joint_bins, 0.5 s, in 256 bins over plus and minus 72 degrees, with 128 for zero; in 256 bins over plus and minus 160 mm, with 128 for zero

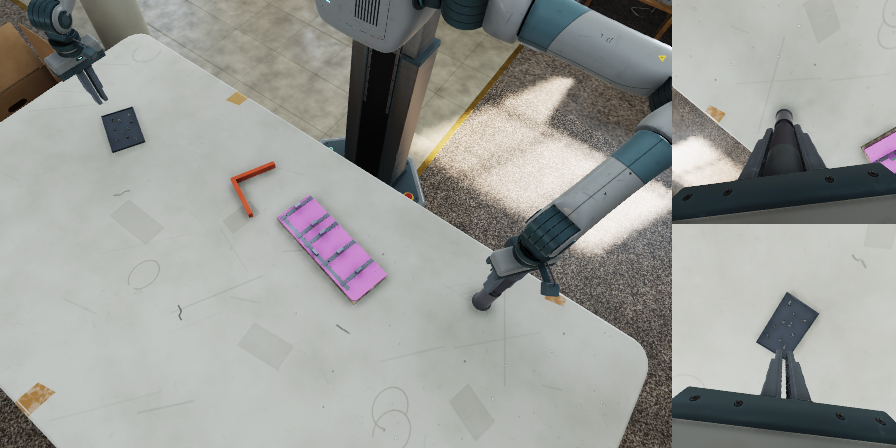R joints 94 69 -119 90 -88 64 -66, 552 -550 106, 0 0 -100, 100 -5 0, 7. L joints 75 95 -98 112 -98 68 -110, 373 607 122, 0 0 -100, 79 -62 0, 37. Torso joints 759. Base. Camera 890 502 1056, -39 -26 -88, -60 80 3

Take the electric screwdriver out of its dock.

123 124 126 125 128 122 188 17 139 133 139 133 136 149 126 1 123 128 128 128
